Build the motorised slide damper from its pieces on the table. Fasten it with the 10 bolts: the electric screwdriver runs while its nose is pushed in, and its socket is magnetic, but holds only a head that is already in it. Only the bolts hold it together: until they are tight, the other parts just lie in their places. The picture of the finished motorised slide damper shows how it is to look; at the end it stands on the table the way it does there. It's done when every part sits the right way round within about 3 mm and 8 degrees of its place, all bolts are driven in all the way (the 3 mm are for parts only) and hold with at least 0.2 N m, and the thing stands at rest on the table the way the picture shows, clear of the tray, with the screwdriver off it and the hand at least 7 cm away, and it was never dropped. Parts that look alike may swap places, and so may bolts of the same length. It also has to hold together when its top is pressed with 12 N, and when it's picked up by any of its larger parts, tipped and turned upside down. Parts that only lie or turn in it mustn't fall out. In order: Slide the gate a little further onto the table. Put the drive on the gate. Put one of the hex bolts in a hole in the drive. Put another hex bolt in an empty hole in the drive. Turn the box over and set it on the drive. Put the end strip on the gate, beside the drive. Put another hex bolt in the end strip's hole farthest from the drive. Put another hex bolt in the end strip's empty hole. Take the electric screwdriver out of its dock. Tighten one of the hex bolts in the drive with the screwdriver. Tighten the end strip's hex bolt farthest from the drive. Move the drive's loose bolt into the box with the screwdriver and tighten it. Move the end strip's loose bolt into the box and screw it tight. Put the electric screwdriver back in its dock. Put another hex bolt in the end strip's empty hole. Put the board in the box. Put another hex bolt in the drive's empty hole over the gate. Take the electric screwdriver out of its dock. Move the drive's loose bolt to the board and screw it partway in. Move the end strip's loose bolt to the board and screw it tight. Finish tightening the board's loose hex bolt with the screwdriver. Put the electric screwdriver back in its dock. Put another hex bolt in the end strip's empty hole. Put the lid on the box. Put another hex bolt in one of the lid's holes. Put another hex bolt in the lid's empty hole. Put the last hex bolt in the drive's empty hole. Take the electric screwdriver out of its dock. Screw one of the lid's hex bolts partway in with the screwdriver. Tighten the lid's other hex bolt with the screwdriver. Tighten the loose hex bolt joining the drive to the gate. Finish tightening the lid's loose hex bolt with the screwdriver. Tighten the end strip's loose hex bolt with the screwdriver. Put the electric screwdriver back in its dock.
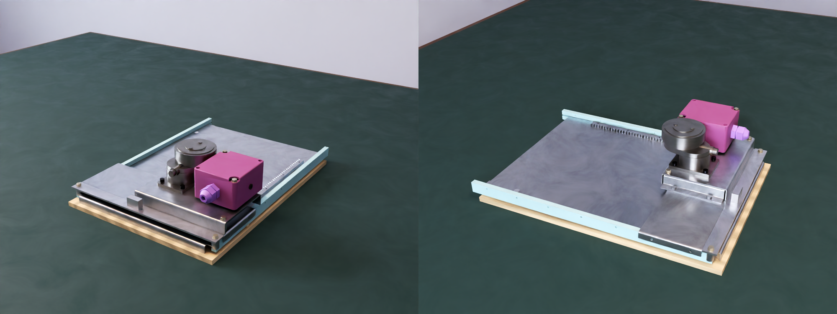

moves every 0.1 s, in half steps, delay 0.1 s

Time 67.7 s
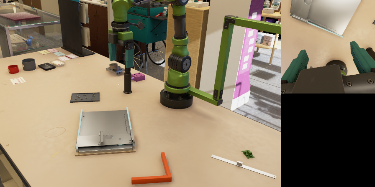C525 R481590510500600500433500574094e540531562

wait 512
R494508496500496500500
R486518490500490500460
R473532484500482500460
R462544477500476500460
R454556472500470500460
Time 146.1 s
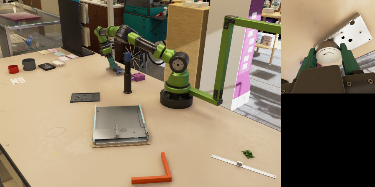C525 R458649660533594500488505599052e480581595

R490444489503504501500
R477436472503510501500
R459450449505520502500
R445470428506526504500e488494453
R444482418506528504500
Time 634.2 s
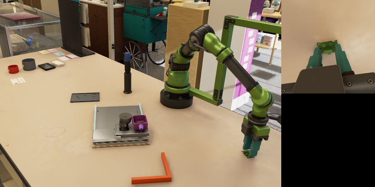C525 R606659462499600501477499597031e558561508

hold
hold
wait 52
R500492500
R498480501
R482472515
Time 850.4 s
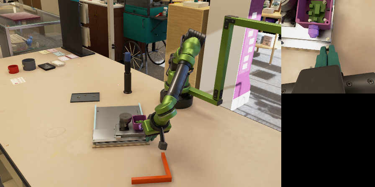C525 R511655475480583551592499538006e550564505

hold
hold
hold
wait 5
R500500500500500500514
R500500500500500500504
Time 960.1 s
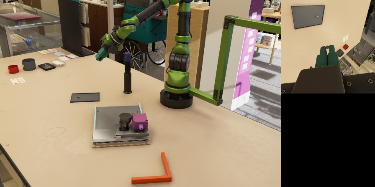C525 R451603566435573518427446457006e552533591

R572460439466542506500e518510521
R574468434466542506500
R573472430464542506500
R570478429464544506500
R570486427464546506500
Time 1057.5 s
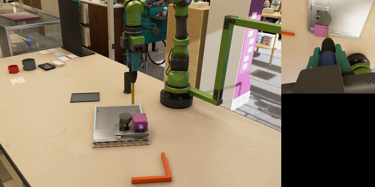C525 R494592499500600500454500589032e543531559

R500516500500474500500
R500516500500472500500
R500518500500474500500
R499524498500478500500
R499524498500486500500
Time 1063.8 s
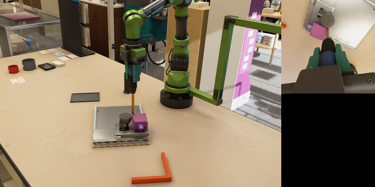C525 R494603499501600500431500572032e543531558

R502466499
R502460499
R503460501
R501474502
hold
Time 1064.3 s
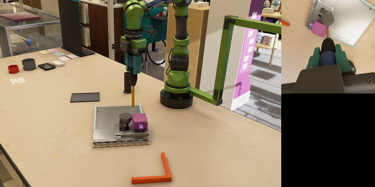C525 R494593499500600500431500572032e543531559

hold
hold
hold
hold
hold
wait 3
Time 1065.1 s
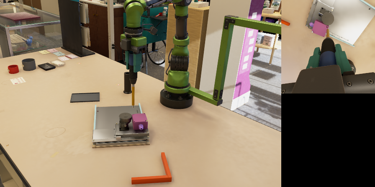C525 R494593499501600500431500572032e543531560

hold
hold
hold
hold
hold
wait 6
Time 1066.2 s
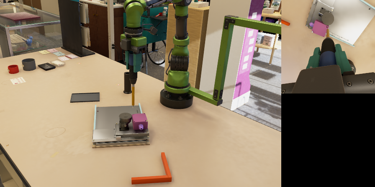C525 R494593499500600500431500572032e543531560

hold
hold
hold
hold
hold
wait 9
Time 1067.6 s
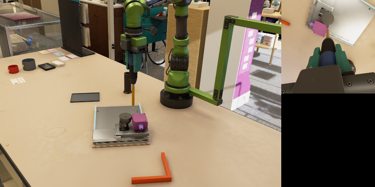C525 R494593499500600500431500572032e543531560

hold
hold
hold
hold
hold
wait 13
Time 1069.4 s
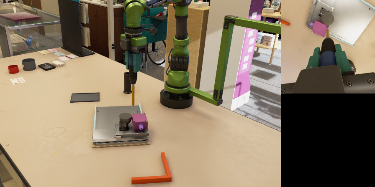C525 R494593499501600500431500572032e543531560

hold
hold
hold
hold
hold
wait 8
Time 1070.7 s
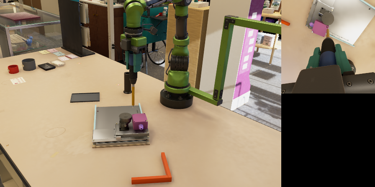C525 R494593499500600500431500572032e543531560

hold
hold
hold
hold
hold
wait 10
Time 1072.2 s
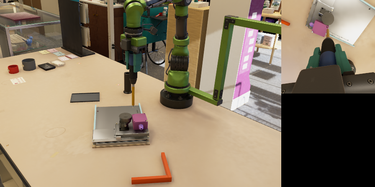C525 R494593499501600500431500572032e543531560

hold
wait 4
R500504500
R499518498
R499530498
R499530498
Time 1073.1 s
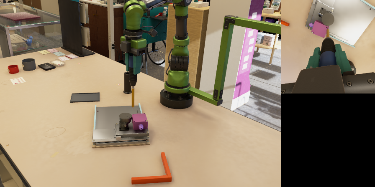C525 R494596499500600500431500572032e543531559

R500524500
R500514500
R500508500
hold
hold
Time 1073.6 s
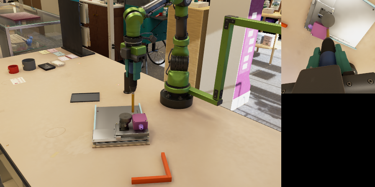C525 R494601499501600500431500572032e543531558

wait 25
R498498501
hold
hold
hold
hold
hold
hold
hold
hold
hold
hold
hold
R500502500
R500506500
R500506500
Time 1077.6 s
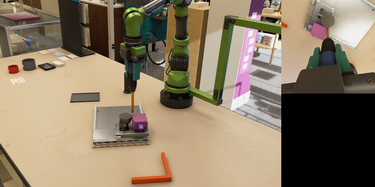C525 R494601499500600500431500572032e543531558

hold
R500500500
hold
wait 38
R501498502
R501498504499500498500
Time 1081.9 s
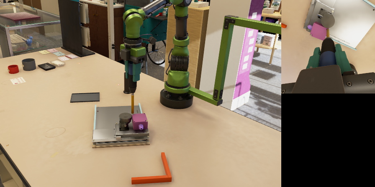C525 R494602499500600500431500572032e543531558

hold
hold
hold
hold
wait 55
R500502500
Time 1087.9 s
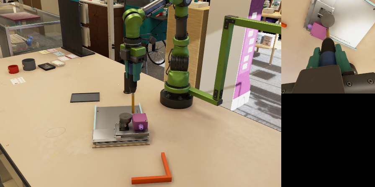C525 R494602499501600500431501572032e543531558

R500504500
R500504500
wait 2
R500500500
R500502500
R500504500
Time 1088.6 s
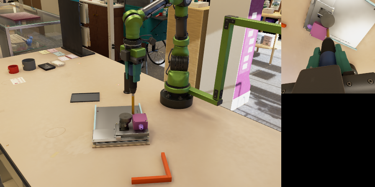C525 R494603499501600500431501572032e543531558

R500498500
hold
hold
hold
hold
hold
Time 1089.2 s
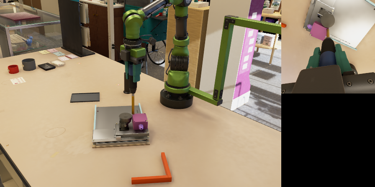C525 R494603500501600500431501572032e543531558

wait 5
R500500500
R500502500
R500506500
R500508500
R501508502
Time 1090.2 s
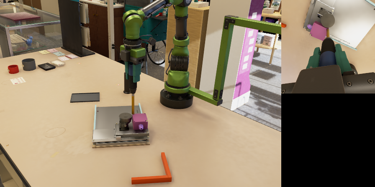C525 R494603499501600500431501572032e543531558

R500508500
R500508500
hold
hold
hold
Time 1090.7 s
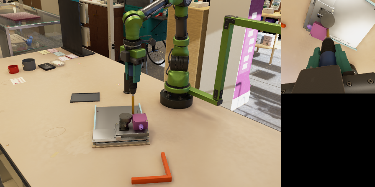C525 R494604499502600500431501572032e542531558

R500508500
hold
hold
R501508502
hold
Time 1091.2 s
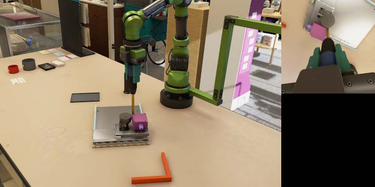C525 R494604499502600500431501572032e542531557

hold
hold
hold
hold
hold
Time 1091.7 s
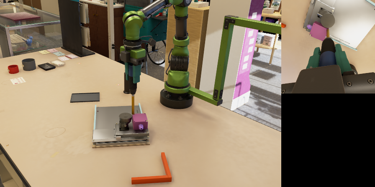C525 R494604500501600500431501572032e542531558

R500508500
hold
hold
hold
hold
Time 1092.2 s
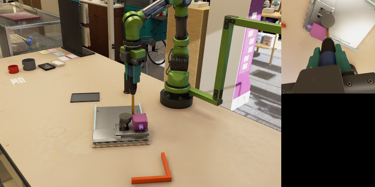C525 R494604499502600500431501572032e542531557

hold
R500508500
hold
hold
R500508500
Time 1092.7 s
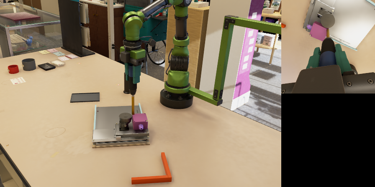C525 R494604499502600500431501572032e542531557

hold
hold
hold
R500508500
hold
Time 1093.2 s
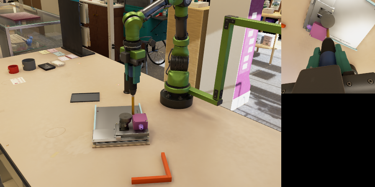C525 R494605499502600500431501572032e542531557

hold
hold
hold
R500508500
hold
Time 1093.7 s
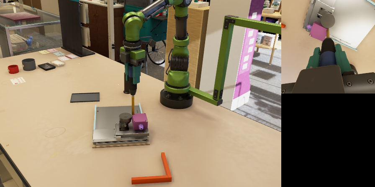C525 R494605499502600500431501572032e542531557

hold
R501508502
hold
R500508500
R500510500
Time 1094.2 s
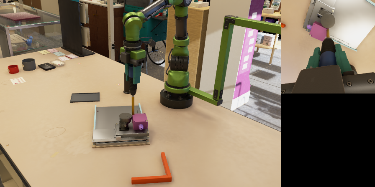C525 R494605500501600500430501572032e542531557

hold
hold
hold
hold
hold
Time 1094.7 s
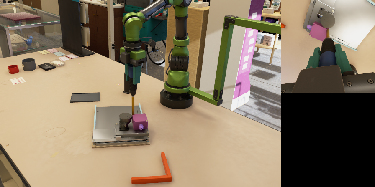C525 R494605499502600500431501572032e542531557

hold
hold
hold
hold
hold
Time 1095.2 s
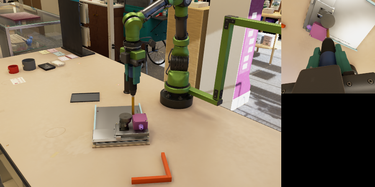C525 R494605499502600500431501572032e542531557

hold
hold
hold
hold
hold
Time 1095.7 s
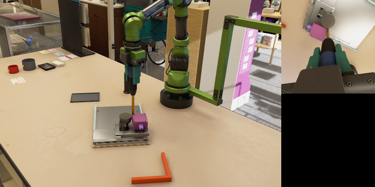C525 R494605499502600500431501572032e542531557

hold
hold
hold
hold
hold
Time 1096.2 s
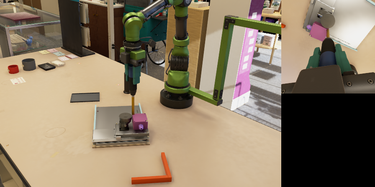C525 R494605499502600500431501572032e542531557

hold
hold
hold
hold
hold
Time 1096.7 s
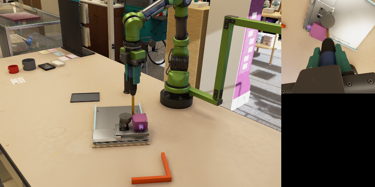C525 R494605499502600500431501572032e542531557

hold
hold
hold
hold
hold
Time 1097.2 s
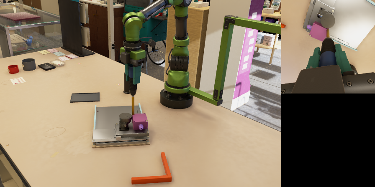C525 R494605499502600500431501572032e542531557

hold
hold
hold
hold
hold
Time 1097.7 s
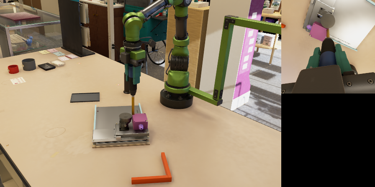C525 R494605499502600500431501572032e542531557

hold
hold
hold
hold
hold
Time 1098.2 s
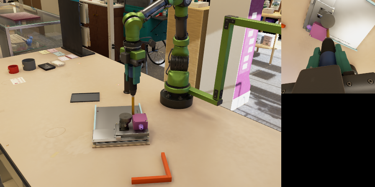C525 R494605499502600500431501572032e542531557

hold
hold
hold
hold
hold
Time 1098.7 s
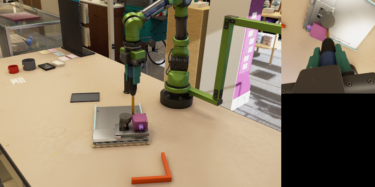C525 R494605499502600500431501572032e542531557

R500502500
R500492500
R498482501
R496474499
R486470496
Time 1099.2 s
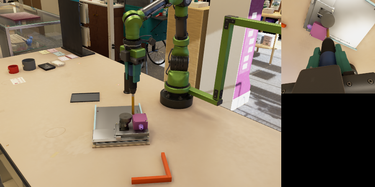C525 R494602499501600500431501572032e542531558

R478478493500502500500
R470484492
R464488489501502502500
R452494485
R440500481501502502500
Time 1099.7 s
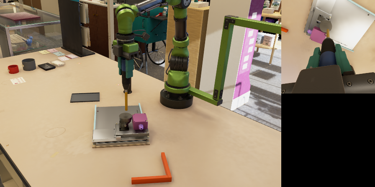C525 R486598497501600500432500573032e541532553

R452512485
R477522493
R493516498
R500504500500502500500
hold
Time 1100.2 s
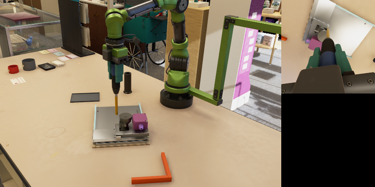C525 R478601494500600500433500574032e536535544

hold
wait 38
R500508500
R497520499
R497530499
R497534499
